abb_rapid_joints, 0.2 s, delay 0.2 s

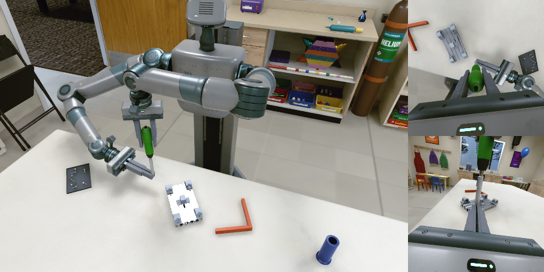R joints 56 60 -86 117 -16 26 -106, 484 -81 71, 8 99 -15, 100 -9 -1, 3. L joints 110 8 -89 102 -70 89 -61, 485 -70 241, 0 0 -100, 43 -90 0, 36. Torso joints 590. Base. Camera 1135 379 889, -73 -27 -63, -35 94 1
T_ROB_R: MoveAbsJ [56.0,60.4,-86.0,116.9,-16.2,25.7,-106.0], vmax, fine, tool0;
T_ROB_R: g_MoveTo 2.8;
T_ROB_L: MoveAbsJ [110.4,8.4,-89.5,102.3,-69.8,89.0,-60.8], vmax, fine, tool0;
T_ROB_L: g_MoveTo 36.1;
Set_torso [590.1];
Set_base [0.0,0.0,0.0];

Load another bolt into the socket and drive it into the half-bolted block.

T_ROB_R: MoveAbsJ [56.0,60.4,-86.0,116.8,-16.2,25.7,-105.9], vmax, fine, tool0;
T_ROB_R: g_MoveTo 16.8;
T_ROB_L: MoveAbsJ [110.3,8.5,-89.4,102.4,-69.9,88.8,-60.7], vmax, fine, tool0;
T_ROB_L: g_MoveTo 26.5;
